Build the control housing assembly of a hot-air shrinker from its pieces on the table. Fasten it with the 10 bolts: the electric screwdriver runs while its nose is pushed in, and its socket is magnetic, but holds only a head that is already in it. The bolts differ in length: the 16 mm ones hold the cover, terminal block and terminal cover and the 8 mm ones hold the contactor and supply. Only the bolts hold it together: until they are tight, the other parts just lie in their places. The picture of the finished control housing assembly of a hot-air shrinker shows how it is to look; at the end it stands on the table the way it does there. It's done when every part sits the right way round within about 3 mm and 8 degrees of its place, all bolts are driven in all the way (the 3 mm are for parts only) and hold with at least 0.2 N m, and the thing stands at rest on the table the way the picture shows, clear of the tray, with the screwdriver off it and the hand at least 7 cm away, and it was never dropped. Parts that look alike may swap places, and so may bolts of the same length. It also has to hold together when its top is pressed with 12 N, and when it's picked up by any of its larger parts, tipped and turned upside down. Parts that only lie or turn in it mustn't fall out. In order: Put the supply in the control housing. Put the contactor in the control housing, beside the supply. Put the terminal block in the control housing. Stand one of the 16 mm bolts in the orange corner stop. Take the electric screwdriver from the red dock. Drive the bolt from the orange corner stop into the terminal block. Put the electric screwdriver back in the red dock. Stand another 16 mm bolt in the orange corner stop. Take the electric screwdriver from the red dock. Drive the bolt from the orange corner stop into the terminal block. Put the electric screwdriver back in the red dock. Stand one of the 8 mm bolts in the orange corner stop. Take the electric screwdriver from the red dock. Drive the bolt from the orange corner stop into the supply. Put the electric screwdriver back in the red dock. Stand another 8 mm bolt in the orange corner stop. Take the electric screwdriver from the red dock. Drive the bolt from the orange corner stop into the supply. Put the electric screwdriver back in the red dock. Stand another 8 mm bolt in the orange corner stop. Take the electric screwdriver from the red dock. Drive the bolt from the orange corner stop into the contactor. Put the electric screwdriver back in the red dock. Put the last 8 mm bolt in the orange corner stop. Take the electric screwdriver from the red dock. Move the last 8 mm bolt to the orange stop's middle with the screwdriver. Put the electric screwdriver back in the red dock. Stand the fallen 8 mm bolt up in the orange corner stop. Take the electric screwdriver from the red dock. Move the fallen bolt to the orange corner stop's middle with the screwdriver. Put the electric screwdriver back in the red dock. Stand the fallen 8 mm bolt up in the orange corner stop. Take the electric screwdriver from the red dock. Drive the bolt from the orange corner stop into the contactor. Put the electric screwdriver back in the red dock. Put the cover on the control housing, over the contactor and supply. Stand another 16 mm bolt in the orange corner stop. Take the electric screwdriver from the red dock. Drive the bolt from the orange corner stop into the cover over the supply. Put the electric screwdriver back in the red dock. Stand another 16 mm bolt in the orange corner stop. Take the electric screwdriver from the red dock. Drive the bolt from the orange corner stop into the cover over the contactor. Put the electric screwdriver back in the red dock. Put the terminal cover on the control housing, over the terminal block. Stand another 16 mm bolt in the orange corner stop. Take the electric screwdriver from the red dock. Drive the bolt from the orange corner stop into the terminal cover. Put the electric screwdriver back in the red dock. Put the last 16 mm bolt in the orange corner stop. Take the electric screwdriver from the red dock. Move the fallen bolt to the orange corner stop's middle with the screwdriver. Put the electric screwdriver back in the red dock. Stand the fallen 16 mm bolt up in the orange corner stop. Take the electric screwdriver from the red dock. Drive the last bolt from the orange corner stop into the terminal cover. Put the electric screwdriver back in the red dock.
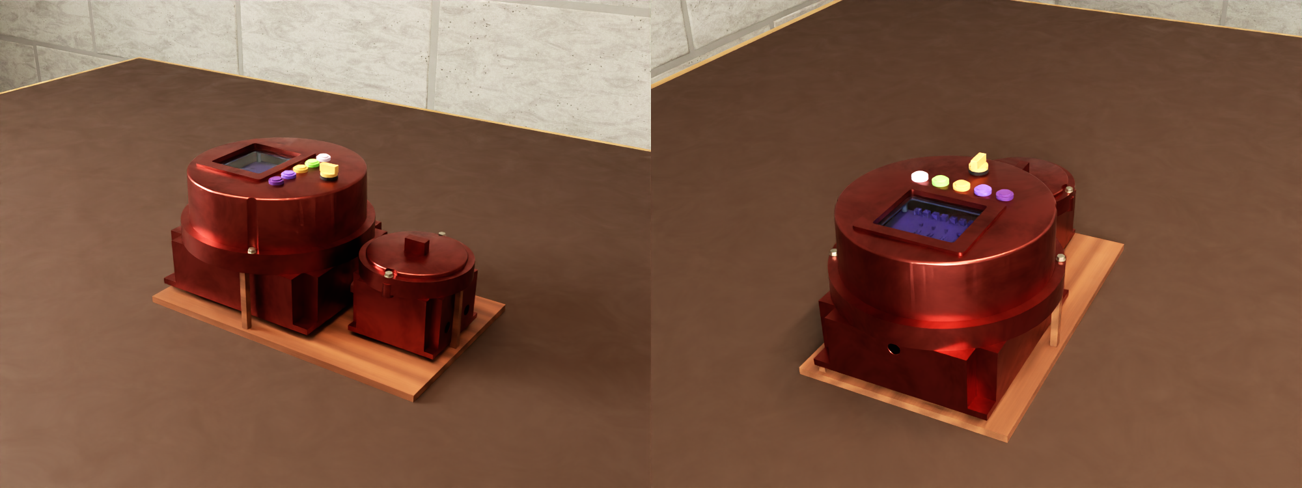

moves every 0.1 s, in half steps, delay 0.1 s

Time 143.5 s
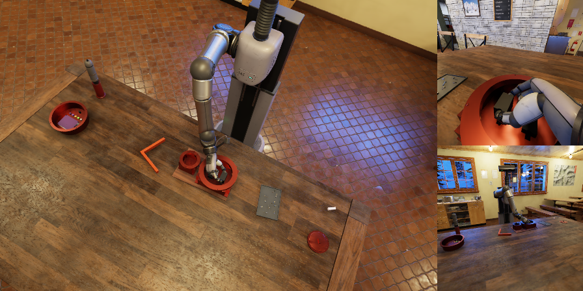C558 R532779380564570469457498409019t513518604i513562605m505538553r491536547e504682441

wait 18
Rt500509498
hold
R501502502
R501504502499500498500
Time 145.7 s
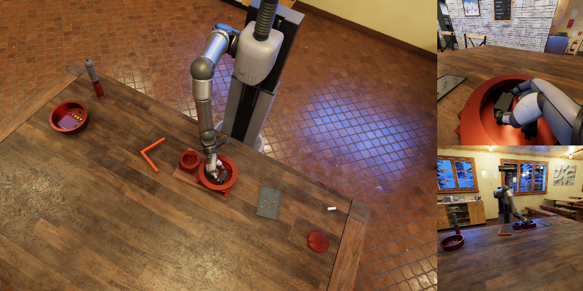C558 R532779380564570469457498410020t513518604i513562605m505538553r491536547e504682441

R501504502
R500504500
R501504502
R501506502
